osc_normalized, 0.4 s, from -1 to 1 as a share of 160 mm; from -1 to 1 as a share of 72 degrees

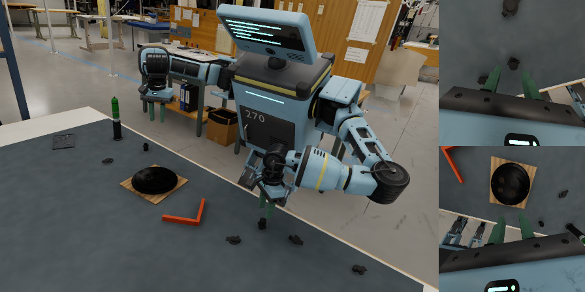R 448 -289 1043, 0 0 -100, 50 -87 0, 29. L 391 196 849, 0 2 -100, -57 -82 -1, 44. Base. Camera 1098 475 1466, -72 -51 -47, -61 78 10

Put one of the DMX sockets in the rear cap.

[0.000, 0.000, 0.000, 0.000, 0.000, 0.000, 0.48, -0.013, -0.001, -0.015, 0.000, 0.000, -0.116, 0.35, 0.000, 0.000, 0.000]
